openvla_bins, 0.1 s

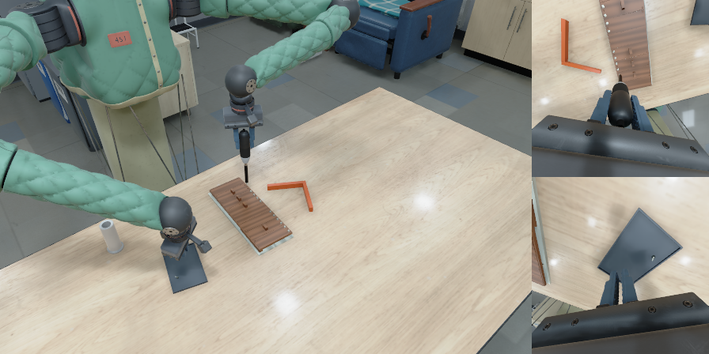R -227 202 1119, -6 54 84, -32 79 -53, 7. L -65 -101 1240, 1 77 64, -99 9 -9, 32. Base. Camera 1693, -2 -76 -65

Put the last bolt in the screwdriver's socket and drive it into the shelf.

123 135 122 121 128 150 20 128 131 131 128 128 128 0 128 128 128
